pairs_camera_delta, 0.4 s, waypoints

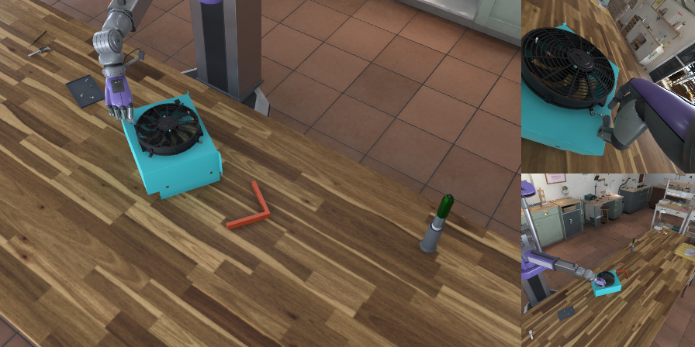R -396 -169 1674, -1 64 77, 26 74 -62, 1, tips 17 33 103, 18 63 105, 6 36 86, -9 32 78, -18 32 70. Base. Camera 1344, 0 -63 -77

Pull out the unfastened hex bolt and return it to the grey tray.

position x=+5 y=+8 z=+1 rotation rx=+0.5 ry=-0.7 rz=-1.1 grip=+1 thumb thumb_x=+0 thumb_y=+0 thumb_z=+0 index index_x=+0 index_y=+0 index_z=+0 middle middle_x=+0 middle_y=+0 middle_z=+0 ring ring_x=+0 ring_y=+0 ring_z=-1 little little_x=+0 little_y=+0 little_z=+1 | base forward=+0 left=+0 turn_left=+0.0
